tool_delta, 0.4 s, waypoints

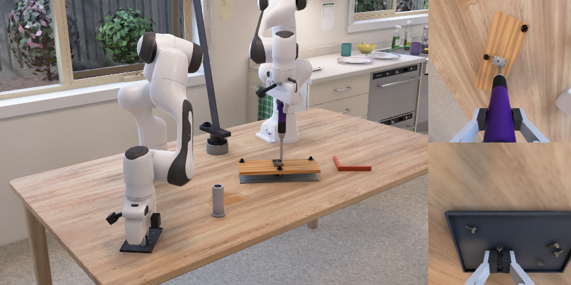R -231 752 1355, 0 100 0, 13 0 99, 6. L 248 488 1868, -1 100 0, -36 -1 93, 30. Camera 768, -1 31 95, 100 2 0

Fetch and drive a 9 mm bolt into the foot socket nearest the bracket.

R500500500500500500494 L500500503500500500470
